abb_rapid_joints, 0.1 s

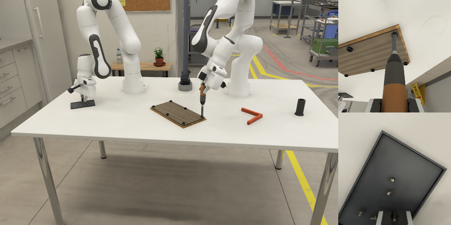R joints -61 21 14 165 8 -17 -202, 310 -621 788, 17 -12 -98, -56 -83 0, 8. L joints 33 0 -2 149 69 16 -98, 474 135 934, 21 -43 -88, 91 42 1, 30. Camera 1842 161 1439, -90 -14 -42, -14 99 -3
T_ROB_R: MoveAbsJ [-61.1,20.6,14.5,164.9,8.1,-16.8,-202.0], vmax, fine, tool0;
T_ROB_R: g_MoveTo 8.1;
T_ROB_L: MoveAbsJ [33.5,0.0,-1.9,149.4,68.7,16.4,-98.2], vmax, fine, tool0;
T_ROB_L: g_MoveTo 30.2;

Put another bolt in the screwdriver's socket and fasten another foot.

T_ROB_R: MoveAbsJ [-59.5,22.3,12.5,164.4,6.3,-18.0,-200.5], vmax, fine, tool0;
T_ROB_R: g_MoveTo 9.1;
T_ROB_L: MoveAbsJ [33.5,0.0,-1.9,149.4,68.5,16.4,-97.9], vmax, fine, tool0;
T_ROB_L: g_MoveTo 0.0;
